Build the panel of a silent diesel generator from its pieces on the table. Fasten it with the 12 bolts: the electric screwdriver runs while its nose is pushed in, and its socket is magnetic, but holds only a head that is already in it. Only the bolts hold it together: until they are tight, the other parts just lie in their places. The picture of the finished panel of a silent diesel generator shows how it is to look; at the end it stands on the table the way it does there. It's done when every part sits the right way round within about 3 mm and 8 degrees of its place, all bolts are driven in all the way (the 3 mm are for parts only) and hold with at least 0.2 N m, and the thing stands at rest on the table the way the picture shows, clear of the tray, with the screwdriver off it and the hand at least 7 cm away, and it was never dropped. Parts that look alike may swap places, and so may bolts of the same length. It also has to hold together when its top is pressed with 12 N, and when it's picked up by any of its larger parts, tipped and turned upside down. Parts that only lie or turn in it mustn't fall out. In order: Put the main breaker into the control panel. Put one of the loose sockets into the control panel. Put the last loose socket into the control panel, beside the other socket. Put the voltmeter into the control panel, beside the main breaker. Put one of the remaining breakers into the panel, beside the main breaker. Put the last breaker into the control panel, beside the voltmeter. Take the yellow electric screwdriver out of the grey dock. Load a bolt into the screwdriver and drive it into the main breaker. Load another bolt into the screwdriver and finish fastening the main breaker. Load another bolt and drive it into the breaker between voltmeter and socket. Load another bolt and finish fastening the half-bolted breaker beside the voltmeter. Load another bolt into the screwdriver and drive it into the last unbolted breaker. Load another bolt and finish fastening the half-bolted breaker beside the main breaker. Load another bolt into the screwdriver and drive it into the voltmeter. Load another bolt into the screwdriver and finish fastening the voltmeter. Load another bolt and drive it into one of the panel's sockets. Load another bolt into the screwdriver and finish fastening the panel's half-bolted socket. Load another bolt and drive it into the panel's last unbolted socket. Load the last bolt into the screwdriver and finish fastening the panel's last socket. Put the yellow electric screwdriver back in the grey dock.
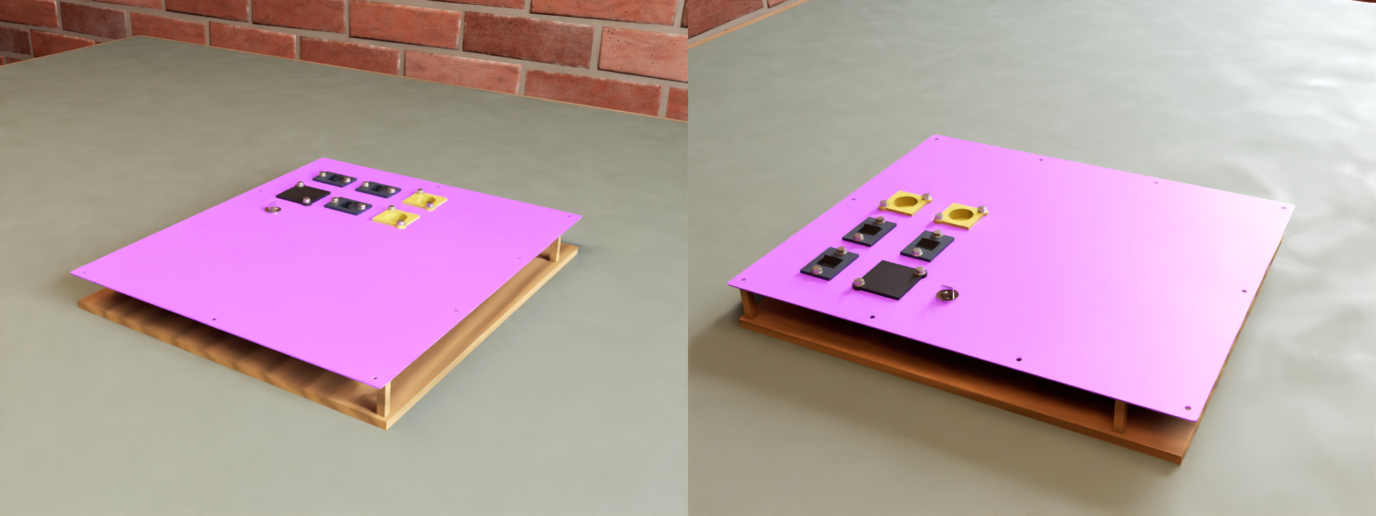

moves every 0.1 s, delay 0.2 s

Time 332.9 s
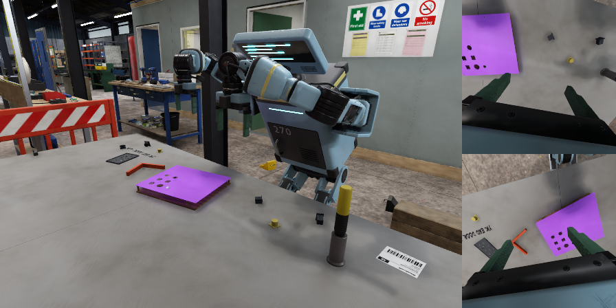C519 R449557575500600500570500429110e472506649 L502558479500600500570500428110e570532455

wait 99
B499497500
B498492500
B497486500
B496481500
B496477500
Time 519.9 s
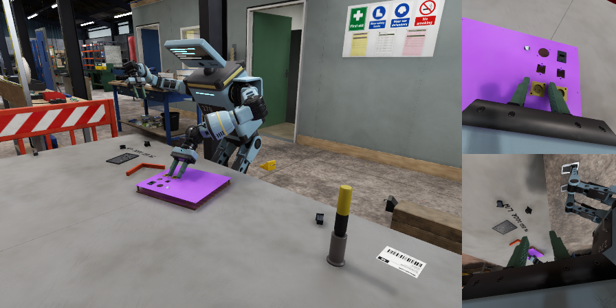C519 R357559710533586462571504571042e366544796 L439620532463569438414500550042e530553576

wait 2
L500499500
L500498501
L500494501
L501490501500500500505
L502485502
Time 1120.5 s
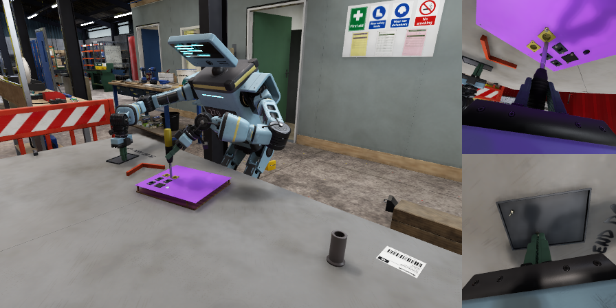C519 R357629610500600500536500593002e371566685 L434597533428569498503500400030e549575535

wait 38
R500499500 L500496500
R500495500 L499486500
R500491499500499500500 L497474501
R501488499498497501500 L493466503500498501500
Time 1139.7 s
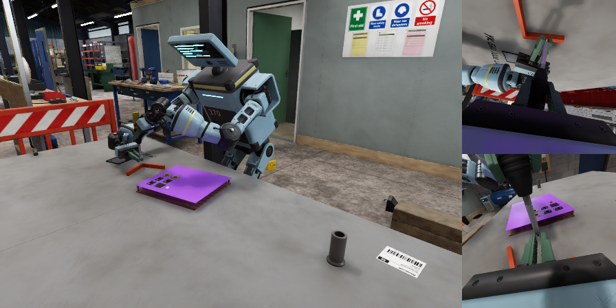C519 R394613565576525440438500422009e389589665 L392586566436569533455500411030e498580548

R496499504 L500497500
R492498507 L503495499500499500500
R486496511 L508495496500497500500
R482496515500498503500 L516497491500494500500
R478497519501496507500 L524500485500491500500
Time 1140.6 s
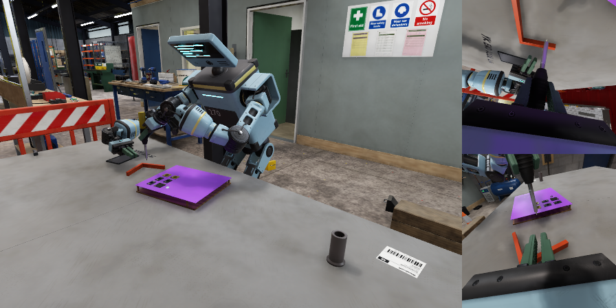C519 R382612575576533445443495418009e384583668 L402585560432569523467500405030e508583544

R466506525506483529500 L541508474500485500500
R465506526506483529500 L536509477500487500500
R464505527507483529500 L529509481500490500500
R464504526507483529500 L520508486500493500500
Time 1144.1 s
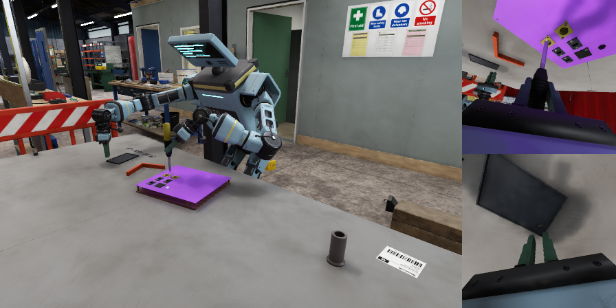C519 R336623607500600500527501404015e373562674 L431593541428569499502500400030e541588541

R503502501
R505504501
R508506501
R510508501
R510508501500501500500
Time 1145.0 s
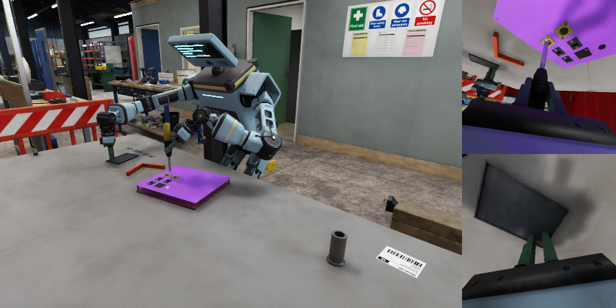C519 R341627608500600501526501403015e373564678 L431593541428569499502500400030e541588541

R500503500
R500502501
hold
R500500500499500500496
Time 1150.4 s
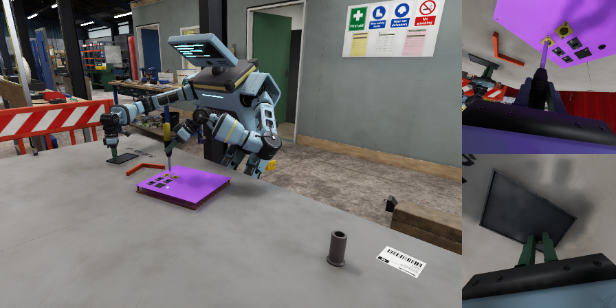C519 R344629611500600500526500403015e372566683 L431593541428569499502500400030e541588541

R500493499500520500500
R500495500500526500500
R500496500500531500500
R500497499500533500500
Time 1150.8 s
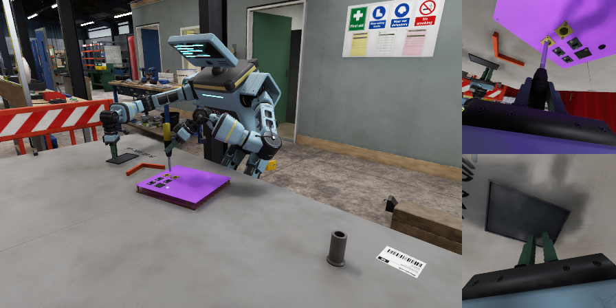C519 R344625611500600500506500400015e371564683 L431593541428569499502500400030e541588541

R500498499500534500500
R500498499501534500500
R500498499500534500500
R500498499500534500503
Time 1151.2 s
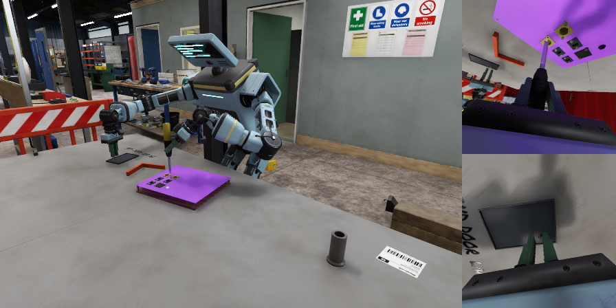C519 R344624610500600500464500407015e371565682 L431593541428569499502500400030e541588541

R500499500500534500500
R500498499500534500491
R500498499500534500500
R500497499500534500494
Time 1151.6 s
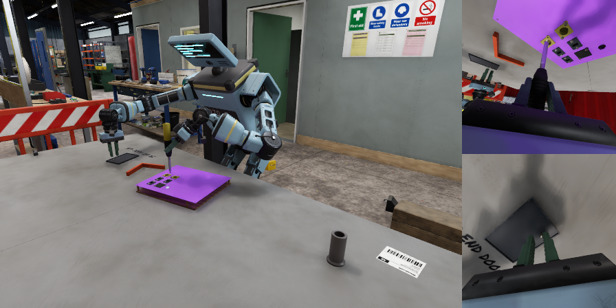C519 R344623610500600500418500442018e372565682 L431593541428569499502500400030e541588541

R499497499500534500500
R499498499500534500500
R500498499500534500500
R500498499500534500500
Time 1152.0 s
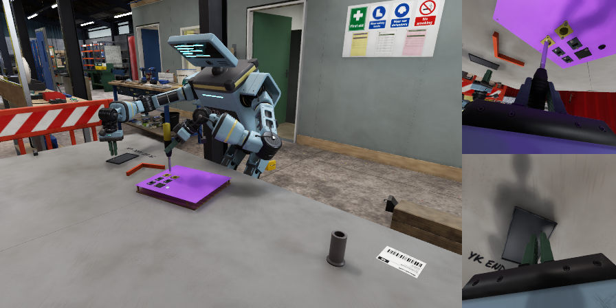C519 R344622610500600500400500491007e372566681 L431593541428569499502500400030e541588541

R500498499500533500500
R500498500501527500500
R500499500500514500500
hold
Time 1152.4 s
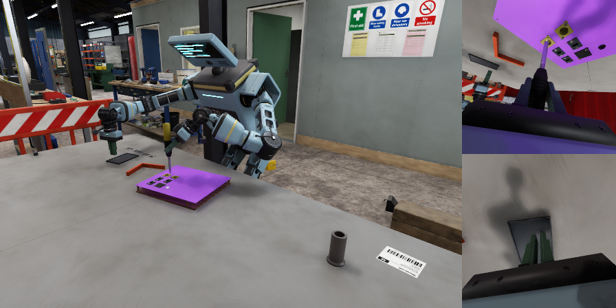C519 R344621609501600500409500542007e372567680 L431593541428569499502500400030e541588541

R500500500500500500500
hold
hold
R500499500500509500500
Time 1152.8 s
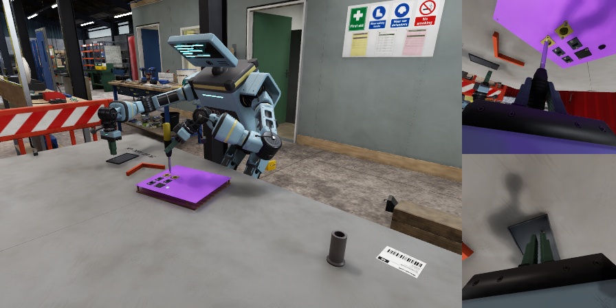C519 R344621609501600500415500553007e373567680 L431593541428569499502500400030e541588541

R500498500500523500500
R500498499500531500500
R500499499500533500500
R500498499501534500500
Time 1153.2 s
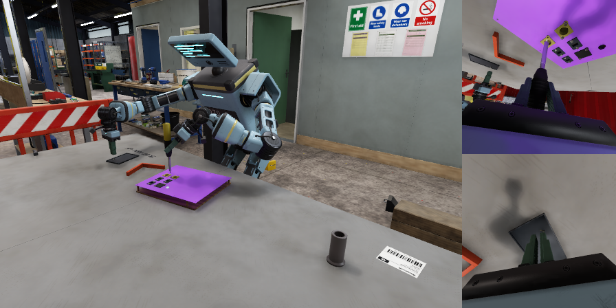C519 R344620609501600500425500566007e373567680 L431593541428569499502500400030e541588541

R500497499501534500500
R500497499500534500500
R499498500500534500500
R499498500500534500500
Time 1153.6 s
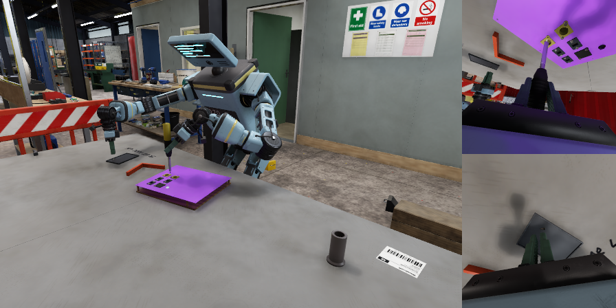C519 R344619608501600501474500597007e373567679 L431593541428569499502500400030e541588541

R500498499500534500500
R501498498500534500500
R500499499500534500500
R500498499500534500500
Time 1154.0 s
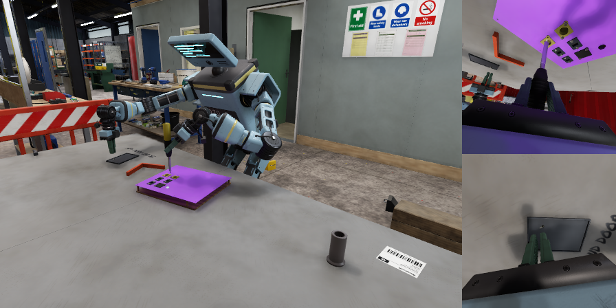C519 R343618608501600500526500597007e373568678 L431593541428569499502500400030e541588541

R500497499501534500500
R500497499501534500500
R500498499500534500500
R500501500500530501500
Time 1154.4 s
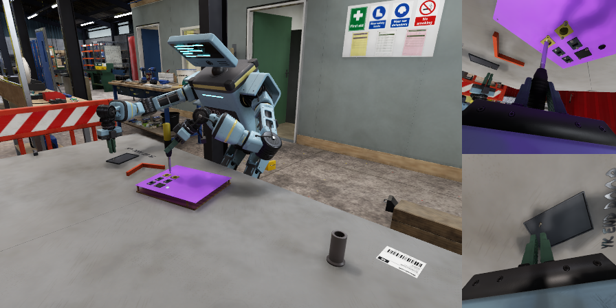C519 R343617607501600500571499570007e374569677 L431593541428569499502500400030e541588541

R500504500500526501500
R500508499500519500500
R500511499500512500500
R499511499500506500500
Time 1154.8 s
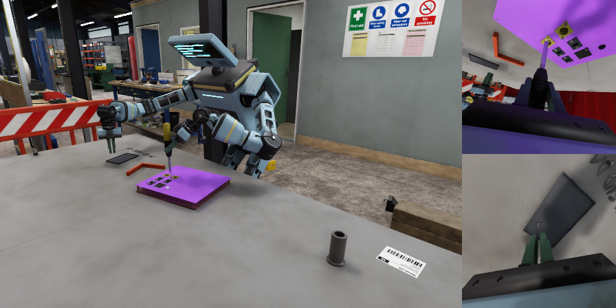C519 R343618607500600500594500534007e375571677 L431593541428569499502500400030e541588541

R499509500
R500505500
R500502501500500500500
hold
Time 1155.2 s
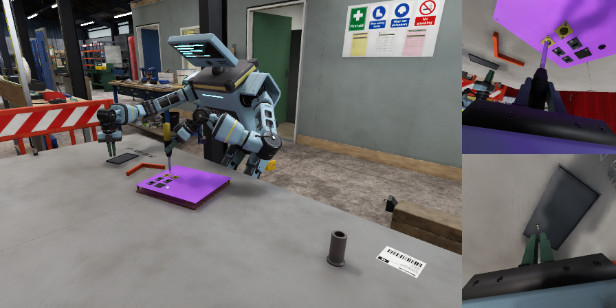C519 R343623607500600500596500526007e376573676 L431593541428569499502500400030e541588541

R500500500
hold
hold
hold
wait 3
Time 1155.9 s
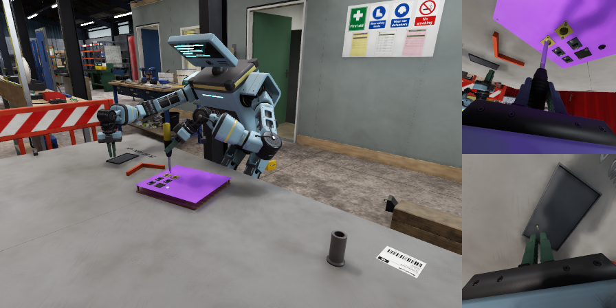C519 R343623606500600500596500526007e376573676 L431593541428569499502500400030e541588541

hold
hold
hold
hold
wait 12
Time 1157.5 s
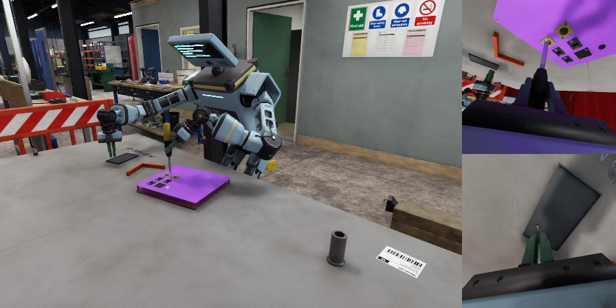C519 R343623607500600500596500526007e376573676 L431593541428569499502500400030e541588541

hold
hold
hold
hold
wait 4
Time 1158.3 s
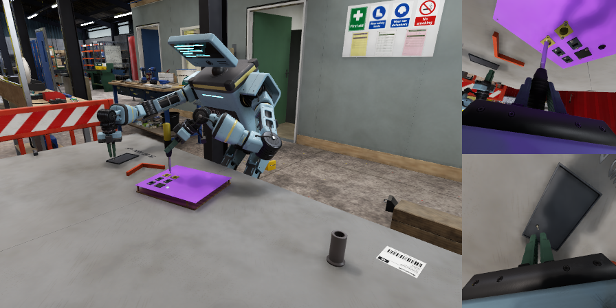C519 R343623607500600500596500526007e376573676 L431593541428569499502500400030e541588541

hold
hold
hold
hold
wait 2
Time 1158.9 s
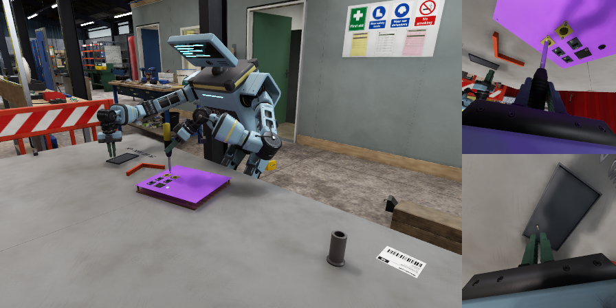C519 R343623606500600500596500526007e376573676 L431593541428569499502500400030e541588541

hold
hold
hold
hold
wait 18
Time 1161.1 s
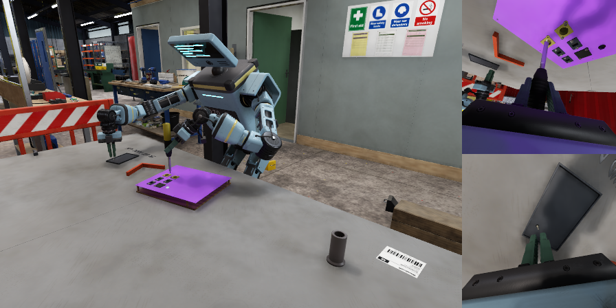C519 R343623606500600500596500526007e376573676 L431593541428569499502500400030e541588541

L500500500
L500502500
L501504500
L501504500
L501503500
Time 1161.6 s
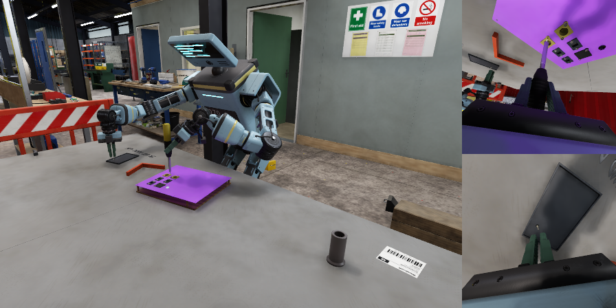C519 R343623607500600500596500526007e376573676 L431594541428569498502500400030e541588541

L501503500
L500503500
L500504500
hold
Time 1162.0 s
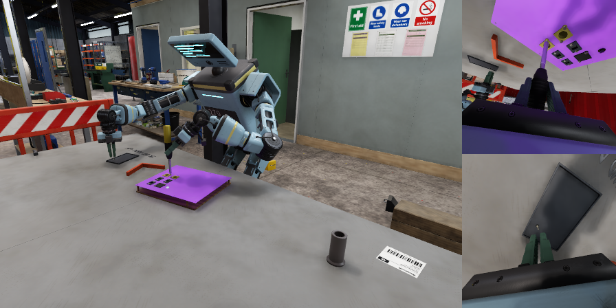C519 R343623607500600500596500526007e376573676 L431596541428569498502500400030e542589541

L500499500
hold
hold
hold
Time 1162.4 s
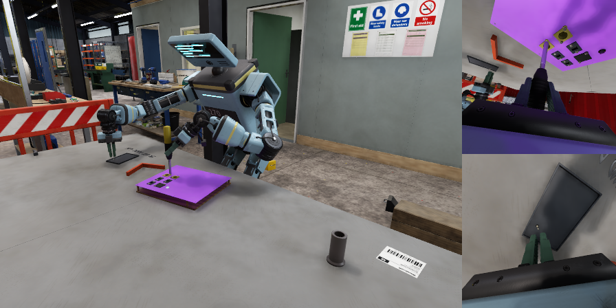C519 R343623607500600500596500526007e376573676 L431596541428569498502500400030e542590542

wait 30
R500501500 L501501500
R500502501 L501503500
R500505501 L500504500
R499507501 L500506500
R499508501
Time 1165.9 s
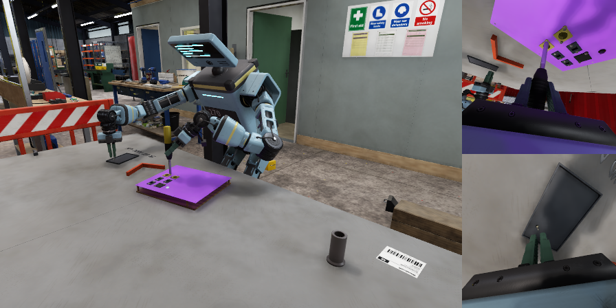C519 R343624607500600500596500526007e376573676 L431597541427569498502500400030e542590542

R499508501 L500505500
R500508501
R500507500
R500504500 L500505500
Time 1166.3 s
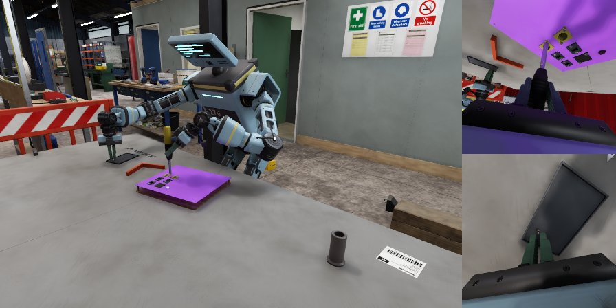C519 R343627607500600500596500526007e376574677 L431597541427569498502500400030e542590542

R500503500 L499505500
R500503500
L499505500
L500505500
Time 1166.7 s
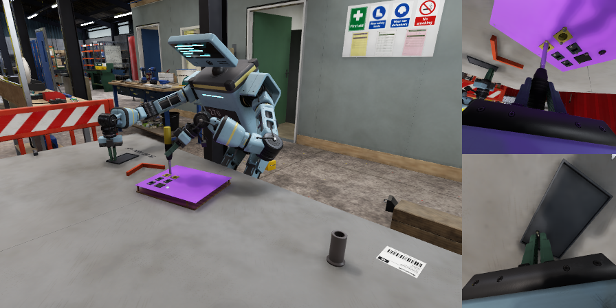C519 R343629607500600500596500526007e376575677 L431597541427569498502500400030e542590542

R500501499500500500493
hold
hold
R500501500
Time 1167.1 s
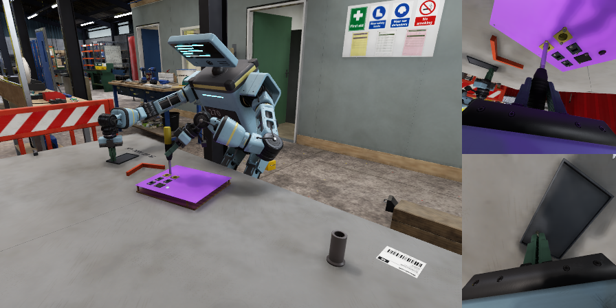C519 R343629607500600500596500526002e377575677 L431597541427569498502500400030e542590542

L500505500
hold
L499505500
hold
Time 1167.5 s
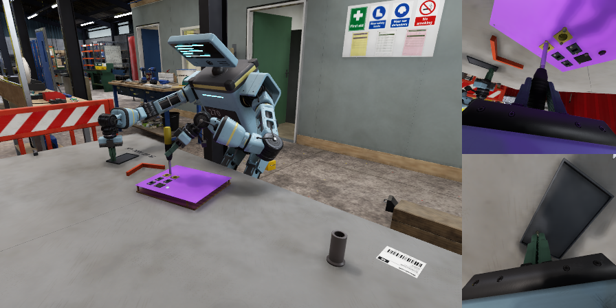C519 R343629607500600500596500526002e377575677 L431597541427568498502500400030e542590542

L499505500
hold
hold
L500506500
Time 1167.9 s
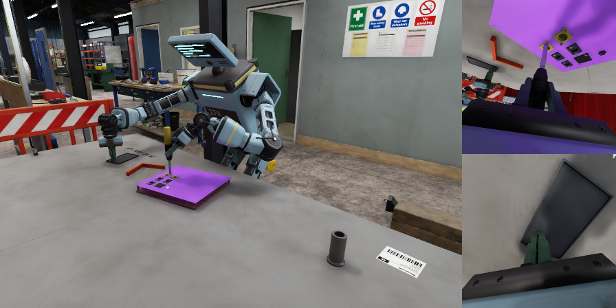C519 R343629607500600500596500526002e377575677 L431598541427569498502500400030e542590542

hold
hold
hold
hold
